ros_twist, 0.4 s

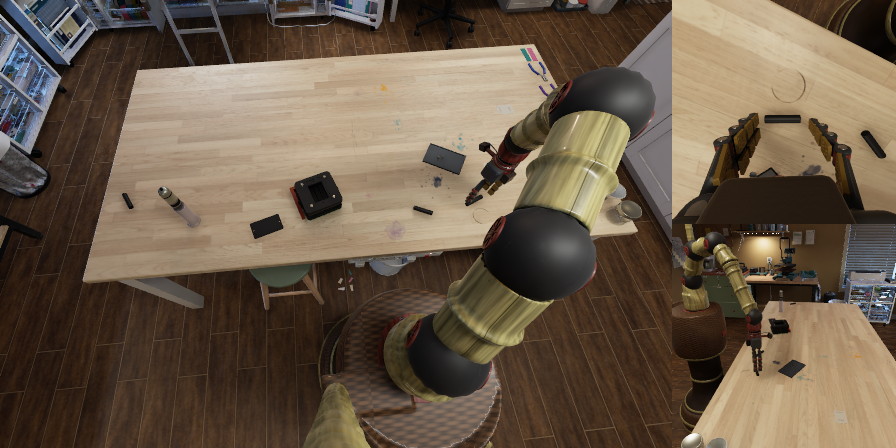R 523 -365 58, -3 -1 -100, -43 90 0, 80. Base. Camera 38 180 970, 42 -4 -91, -9 -100 0

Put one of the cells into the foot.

twist: {linear: {x: 0.004, y: 0.002, z: -0.018}, angular: {x: 0.02, y: 0.00, z: -0.05}}
gripper: {position: 0.080}
cmd_vel: {linear: {x: 0.000, y: 0.000}, angular: {z: 0.000}}
